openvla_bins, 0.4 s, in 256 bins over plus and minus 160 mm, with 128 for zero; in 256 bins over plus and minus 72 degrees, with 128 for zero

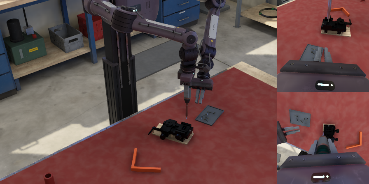R 230 2 1808, 5 82 56, -32 55 -77, 34. L 312 48 2011, -23 93 -29, -92 -11 38, 10. Base. Camera 1263, -5 -83 -56

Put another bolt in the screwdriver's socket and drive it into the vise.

126 168 91 128 128 128 0 163 129 134 172 144 113 23 128 128 128
